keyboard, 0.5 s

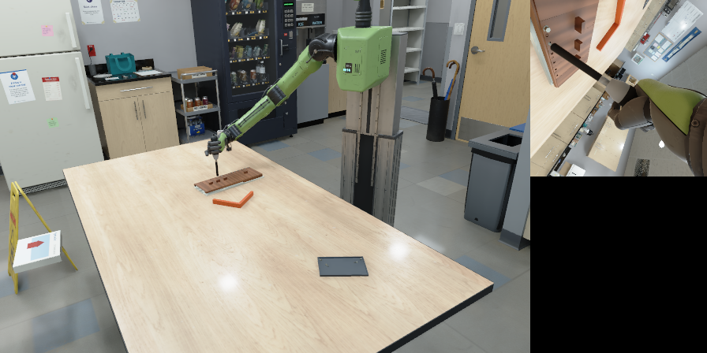R -315 612 1754, -92 4 -39, 39 3 -92, 0, tips 35 64 102, 20 38 67, 5 37 67, -9 35 60. Base. Camera 778, -2 40 92, 100 4 0

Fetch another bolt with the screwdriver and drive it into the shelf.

> f3
